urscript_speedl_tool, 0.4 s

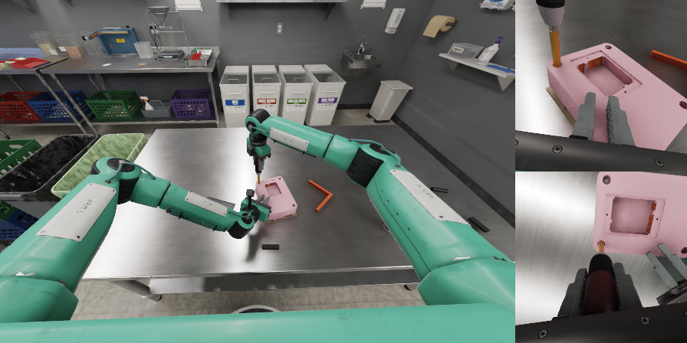R 4 525 552, 1 100 -1, 53 -1 -85, 30. L 32 628 451, 43 40 81, 88 0 -47, 14. Base. Camera 711, 0 71 70, 100 0 0

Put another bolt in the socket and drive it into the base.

speedl(in_tool([0.000, 0.000, 0.000, 0.00, 0.00, 0.00]), a=5) # right
rq_move(233) # right
speedl(in_tool([0.000, 0.000, 0.000, 0.00, 0.00, 0.00]), a=5) # left
rq_move(222) # left
set_base([0.000, 0.000, 0.000])
